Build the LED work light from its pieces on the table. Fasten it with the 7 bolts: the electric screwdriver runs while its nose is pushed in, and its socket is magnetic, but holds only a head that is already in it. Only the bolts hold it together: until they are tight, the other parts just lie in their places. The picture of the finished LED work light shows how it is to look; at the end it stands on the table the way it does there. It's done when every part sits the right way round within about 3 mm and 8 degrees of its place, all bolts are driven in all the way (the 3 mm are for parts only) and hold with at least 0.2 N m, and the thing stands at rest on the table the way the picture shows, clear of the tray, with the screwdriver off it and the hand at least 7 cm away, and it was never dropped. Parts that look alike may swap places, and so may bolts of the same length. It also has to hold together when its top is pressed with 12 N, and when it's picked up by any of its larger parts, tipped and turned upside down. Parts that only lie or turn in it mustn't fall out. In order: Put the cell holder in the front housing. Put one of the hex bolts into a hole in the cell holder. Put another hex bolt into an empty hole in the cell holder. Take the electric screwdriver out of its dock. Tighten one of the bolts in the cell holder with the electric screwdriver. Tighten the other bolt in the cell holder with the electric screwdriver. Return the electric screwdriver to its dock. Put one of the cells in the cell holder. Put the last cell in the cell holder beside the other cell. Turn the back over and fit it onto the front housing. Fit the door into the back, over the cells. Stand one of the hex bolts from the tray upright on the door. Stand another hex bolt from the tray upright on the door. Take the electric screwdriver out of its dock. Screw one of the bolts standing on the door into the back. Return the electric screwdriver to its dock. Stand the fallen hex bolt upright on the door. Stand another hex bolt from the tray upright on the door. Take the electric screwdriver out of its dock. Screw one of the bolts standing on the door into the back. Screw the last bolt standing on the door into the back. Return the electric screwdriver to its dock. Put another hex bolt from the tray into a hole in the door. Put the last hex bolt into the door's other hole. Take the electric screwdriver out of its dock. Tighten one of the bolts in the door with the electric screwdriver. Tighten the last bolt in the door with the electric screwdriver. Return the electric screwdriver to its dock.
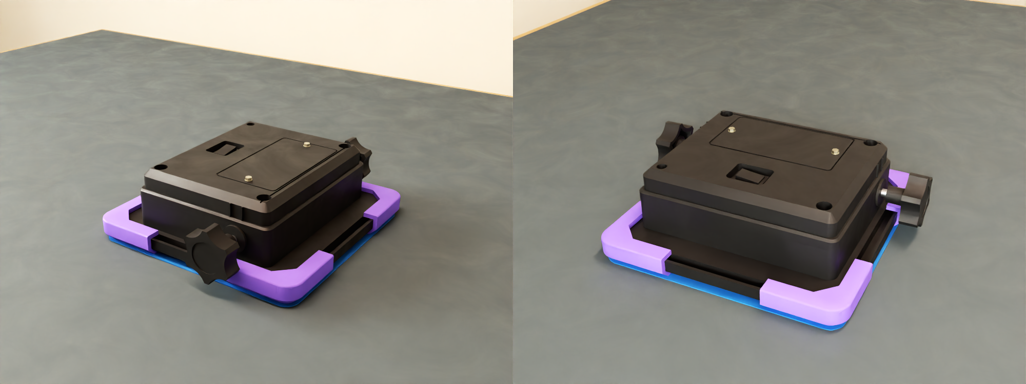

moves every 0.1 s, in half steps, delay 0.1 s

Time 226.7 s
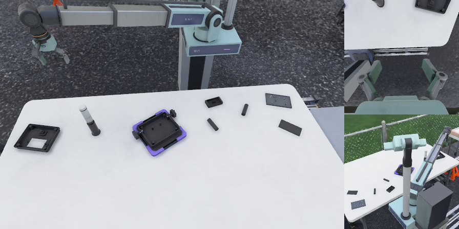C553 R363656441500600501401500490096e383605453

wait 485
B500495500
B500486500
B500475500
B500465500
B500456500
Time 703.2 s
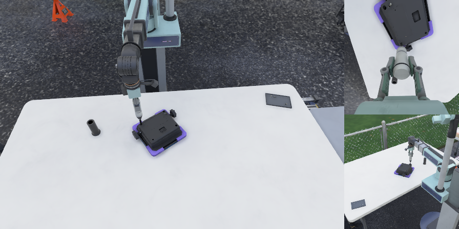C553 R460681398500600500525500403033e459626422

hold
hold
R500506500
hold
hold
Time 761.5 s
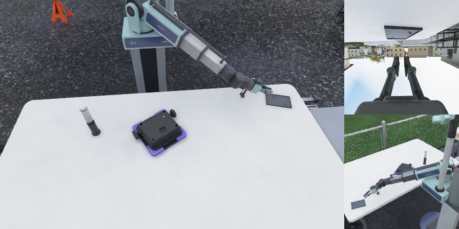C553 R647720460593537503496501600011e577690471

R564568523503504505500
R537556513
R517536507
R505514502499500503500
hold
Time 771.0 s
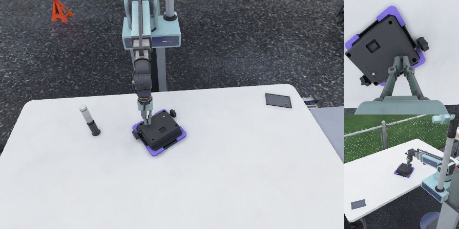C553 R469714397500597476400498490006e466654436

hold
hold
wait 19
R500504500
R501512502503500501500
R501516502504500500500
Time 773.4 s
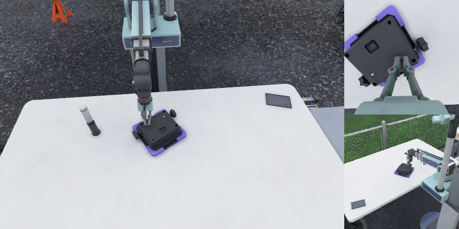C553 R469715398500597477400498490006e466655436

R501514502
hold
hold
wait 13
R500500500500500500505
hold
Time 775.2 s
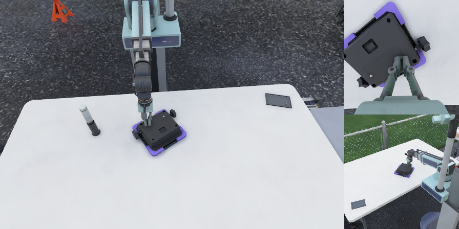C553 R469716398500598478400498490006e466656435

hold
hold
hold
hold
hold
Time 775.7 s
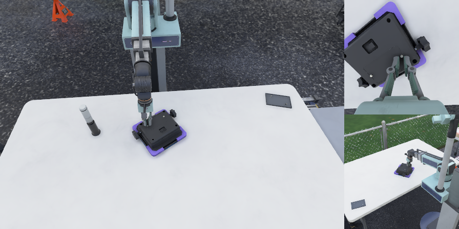C553 R469716398500598478400498490011e466656435

hold
hold
hold
hold
hold
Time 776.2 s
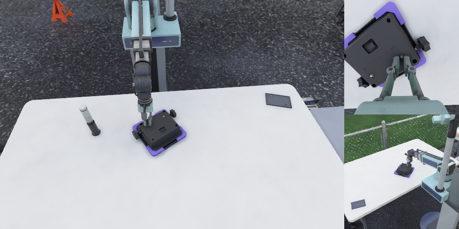C553 R469716398500598478400498490011e466656435

hold
hold
hold
hold
hold
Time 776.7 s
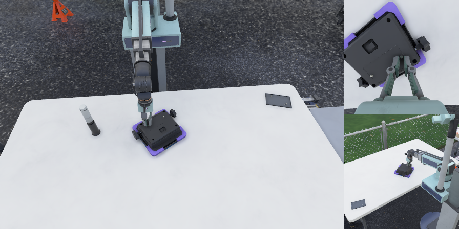C553 R469716398500598478400498490011e466656435

hold
hold
hold
hold
hold
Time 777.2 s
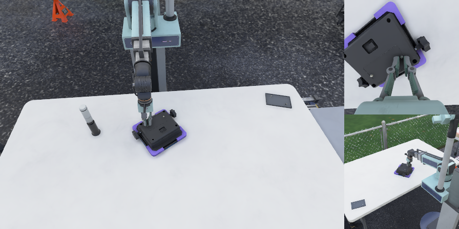C553 R469716398500598478400498490011e466656435

hold
hold
hold
hold
hold
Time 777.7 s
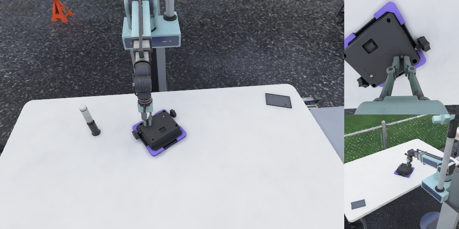C553 R469716398500598478400498490011e466656435

hold
hold
hold
hold
hold
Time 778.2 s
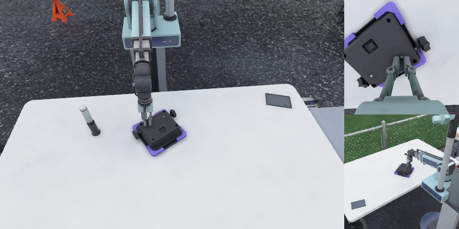C553 R469716398500598478400498490011e466656435

hold
hold
hold
hold
hold
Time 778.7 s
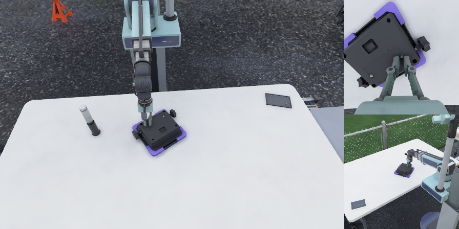C553 R469716398500598478400498490011e466656435

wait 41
R500484500
R497460499497500499500
R488428499493502499500
R472402498488506499507
R450392497488510499500
R426392498491516500518
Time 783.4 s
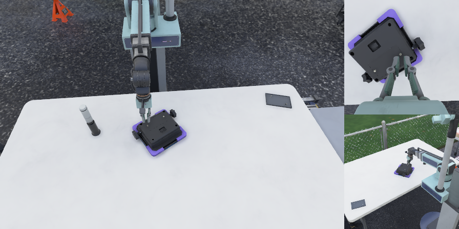C553 R466704397500597474400498492020e463645438

R403402497497520499500
R387414496502522499510
R378428494506524499500
R370438493509524500509
R367448495511526499500
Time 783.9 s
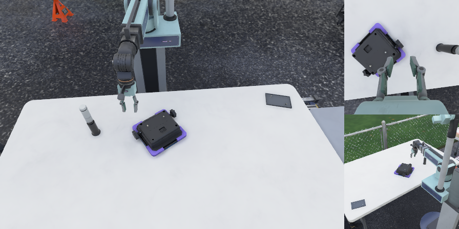C553 R443684397497597474400499508058e446630437

R362456495514526498500
R361464496516526497500
R361470496520526495500
R361480497522526496500
R363490496524526495500
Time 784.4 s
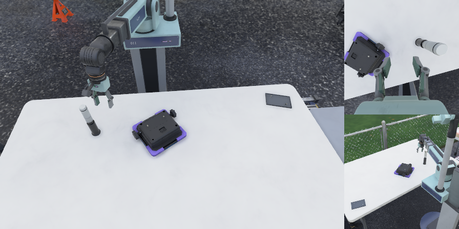C553 R417676396496599485403500524056e423622428

R379504498522522494500
R404516499522516494500
R436520501515510495500
R467516500
hold
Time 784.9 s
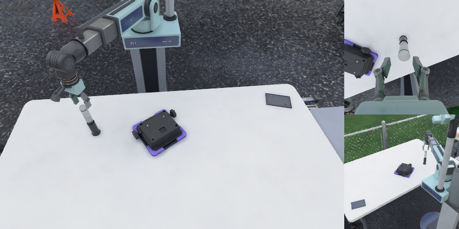C553 R396678396500600500407500537056e405624420

hold
hold
hold
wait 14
R500510500
R502528499
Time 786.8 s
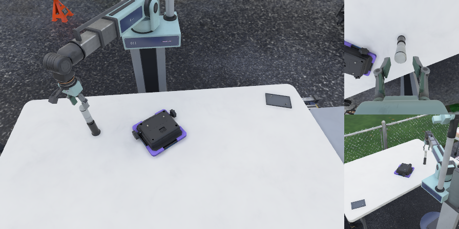C553 R395679396500600500407500537056e405624420

R503546501501500502500
R504556498
R504556500
R504550500
R503538501499500503500
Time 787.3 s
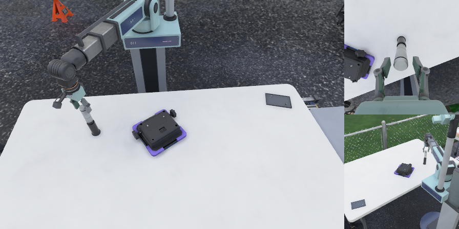C553 R396688396499600501407499537056e406633419

hold
hold
hold
hold
R500500500500500500460
R500500500500500500460
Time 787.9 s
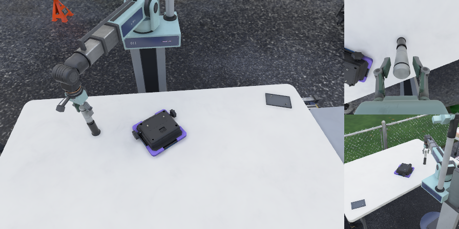C553 R396692396498600500407498537050e406635420

R500500500500500500460
R500500500500500500462
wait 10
R500498500
R500480500
R500456500
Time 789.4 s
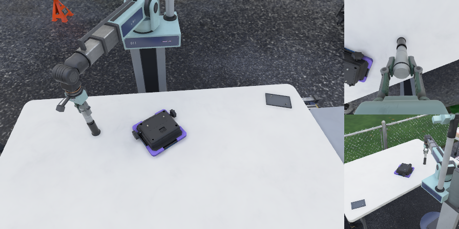C553 R396692396498600500407498537033e406635420

R499420498
R499392498
R499374498
R502368499
R521376499498496501500
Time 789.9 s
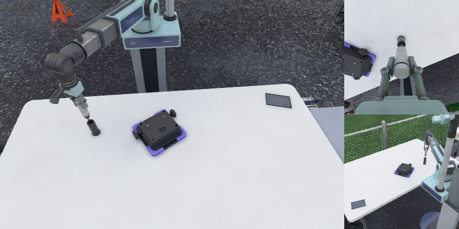C553 R396673396498600500407498537033e406617419

R547392500496490500500
R582422501494482501500
R609452501492474502500
R627476502494470501500
R635488500494468501500
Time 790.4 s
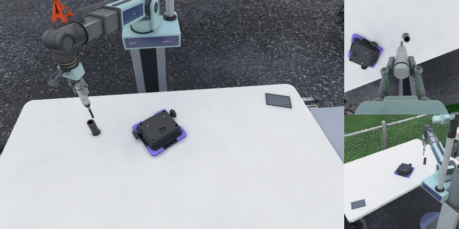C553 R413655395497600496403498525033e421604422

R637494499496466500500
R639498498497466499500
R639504498500466500500
R636508502502466499500
R633514501502466499500
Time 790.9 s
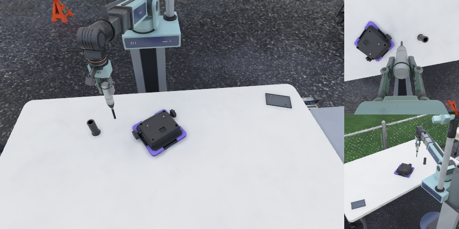C553 R441655395498600494400498501033e444604423

R632520499504466498500
R623528499504468498500
R611534500506472499500
R582538501508478498500
R555540500508486498500
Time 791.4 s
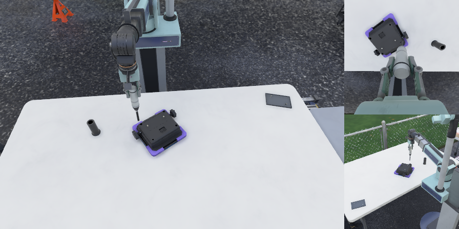C553 R464660395499600496402498481033e464610421

R529528500
hold
hold
hold
R500500500
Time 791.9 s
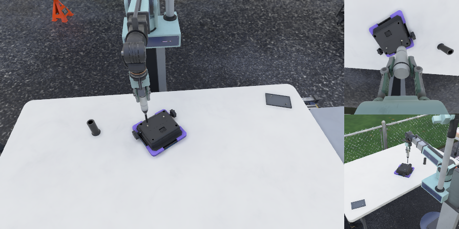C553 R469665395500600499403500476033e467613420

hold
hold
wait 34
R500496500500490500500
R500496500500464500500
R500498500500438500500
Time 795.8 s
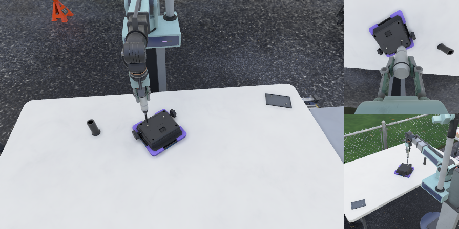C553 R469665395500600499404500474033e467613420

R500498500500424500500
R498498501500430500500
R498498501500454500500
hold
R500498500500492500500
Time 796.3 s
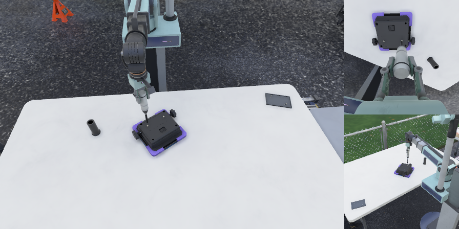C553 R469665395500600500424500435033e466613420

hold
hold
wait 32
R500502500
R497514499
R496532500501502497500
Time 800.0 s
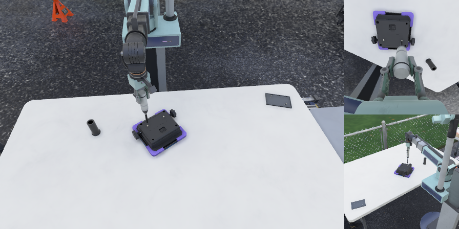C553 R469666395500600500425500434033e466613420

R494542501501504497500
R496536500
hold
hold
hold
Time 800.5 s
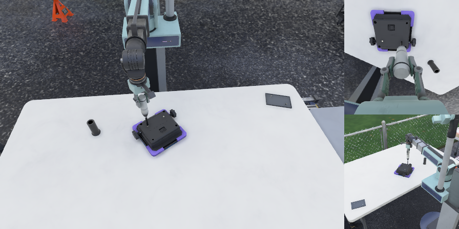C553 R468672395502600500424501435033e465619419

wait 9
R500502500
R500504500
R500506500
hold
hold
